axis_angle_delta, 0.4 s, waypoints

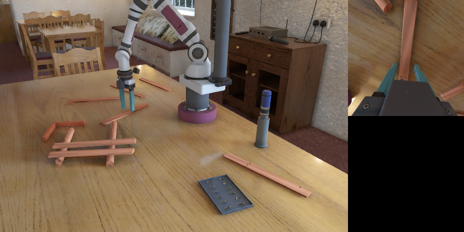R 257 -189 28, 0 0 -100, 43 -90 0, 46. Camera 664 1038 550, -43 -81 -41, -88 47 -1

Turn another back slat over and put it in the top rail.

position: 0.2 0.2 -0.3; rotation: -0.82 0.56 0.12 0.1; gripper: 4.6
